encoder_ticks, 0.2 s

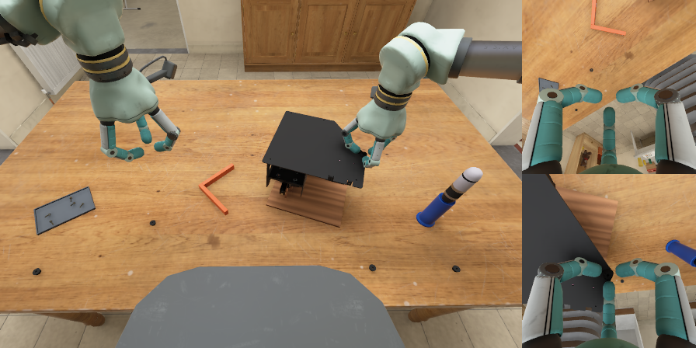R joints 108 44 -113 101 -106 92 -26, 504 -251 198, 0 0 -100, -63 -78 0, 23, tips 0 -20 133, 17 10 132, -17 10 132. L joints 109 45 -92 115 -112 116 -65, 428 201 302, 0 -1 -100, -13 -99 1, 23, tips 0 20 133, 17 -10 132, -17 -10 132. Torso joints 353. Base. Camera 103 -1 622, 63 -1 -77, -1 -100 0
3276,2549,757,3193,838,3094,1756,23,0,-20,133,17,10,132,-17,10,132,3288,2559,1005,3359,777,3369,1305,23,0,20,133,17,-10,132,-17,-10,132,353,0,0,2048

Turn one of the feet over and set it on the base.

3283,2549,758,3191,841,3102,1752,24,0,-20,133,17,9,132,-17,9,133,3288,2559,1006,3359,777,3369,1305,24,0,19,132,17,-10,132,-17,-10,131,353,0,0,2048
